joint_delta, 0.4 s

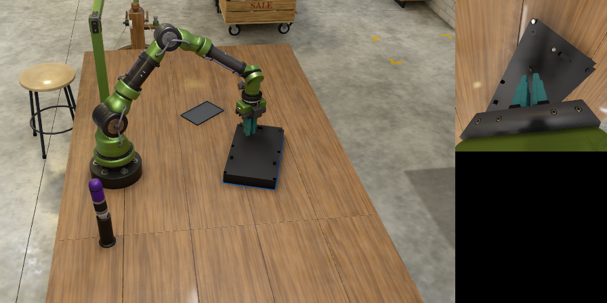R joints -27 37 -22 89 -146 -66 -96, 464 92 838, 0 0 -100, 92 40 0, 11. Camera 143 -1389 1902, 13 78 -61, 99 -14 3

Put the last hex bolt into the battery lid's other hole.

R485502501505499509512503
